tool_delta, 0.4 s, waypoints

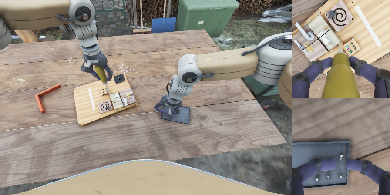R 95 576 277, -12 99 3, -96 -12 24, 13, tips 0 -15 130, 0 14 131. L -203 439 390, -2 100 -2, -98 -1 18, 21, tips 0 19 145, 0 -19 146. Base. Head 0 57. Camera 593, 0 84 54, 100 0 0

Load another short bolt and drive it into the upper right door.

R500500500t500500500i500500500 L498498500500500500486t500471486i500543473 B500499500 E497500
